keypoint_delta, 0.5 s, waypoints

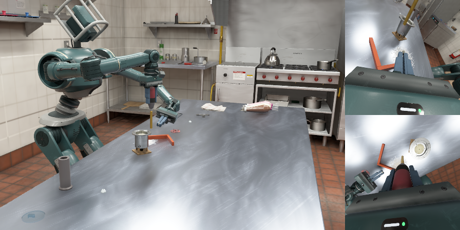R -97 319 1601, 0 100 -1, -63 -1 -78, 36. L -62 474 1748, -38 30 -87, -91 -26 31, 2. Base. Camera 553, 0 24 97, 100 -1 0

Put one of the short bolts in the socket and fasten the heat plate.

R500499500477500472522500528 L476524407494461495502450487 B500500500
